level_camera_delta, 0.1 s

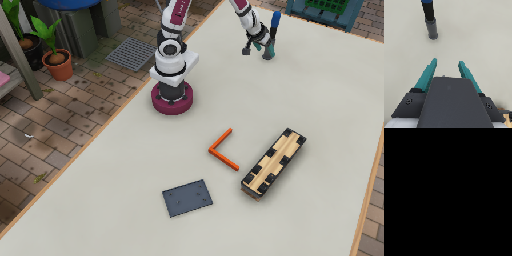R 302 845 1088, 42 83 36, 73 -8 -68, 55. Camera 1764, 0 78 63, 100 -1 0

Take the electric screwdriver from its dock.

R509499551509498499500
